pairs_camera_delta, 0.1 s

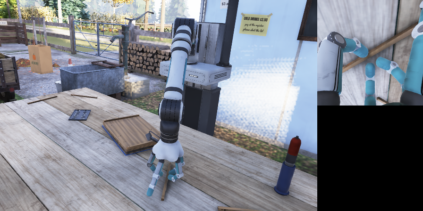R 26 252 811, -5 94 34, 98 11 -14, 22, tips 0 -19 133, 109 -35 133, 11 15 133, -11 16 133, -112 -36 130. Base. Camera 1293, 5 -94 -34

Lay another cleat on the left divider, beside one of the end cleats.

position x=+6 y=+15 z=+4 rotation rx=-0.1 ry=+0.0 rz=-0.1 grip=+1 thumb thumb_x=+0 thumb_y=-1 thumb_z=+1 index index_x=+4 index_y=-1 index_z=-4 middle middle_x=+0 middle_y=+0 middle_z=+0 ring ring_x=+0 ring_y=+0 ring_z=+0 little little_x=-1 little_y=+0 little_z=-1
